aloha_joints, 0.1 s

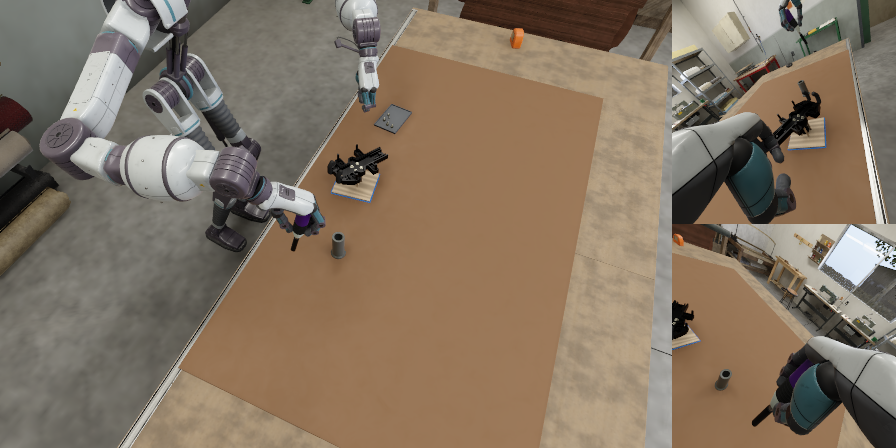R joints 68 73 -39 88 89 -65 -17, 719 -557 1093, 1 0 -100, 91 42 1, 25, tips 22 37 152, 33 82 154, 9 83 153. L joints 68 54 -63 115 68 -52 2, 622 117 927, 0 -8 -100, -60 80 -7, 9, tips 24 -37 133, 26 -80 135, 9 -54 93. Torso joints 510. Base. Camera 1093 -1139 2033, -25 54 -80, 91 42 0
[1.192, 0.948, -1.104, 2.012, 1.185, -0.907, 0.038, 0.08, 0.024, -0.037, 0.133, 0.026, -0.080, 0.135, 0.009, -0.054, 0.093, 1.186, 1.274, -0.676, 1.544, 1.554, -1.140, -0.300, 0.21, 0.022, 0.037, 0.152, 0.033, 0.082, 0.154, 0.009, 0.083, 0.153, 0.510, 0.000, 0.000, 0.000]

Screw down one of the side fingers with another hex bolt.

[1.192, 0.946, -1.104, 2.013, 1.181, -0.910, 0.042, 0.08, 0.024, -0.037, 0.133, 0.026, -0.080, 0.135, 0.009, -0.055, 0.092, 1.185, 1.276, -0.675, 1.543, 1.557, -1.139, -0.303, 0.08, 0.023, 0.060, 0.144, 0.032, 0.072, 0.151, 0.008, 0.070, 0.148, 0.510, -0.001, 0.017, 0.000]
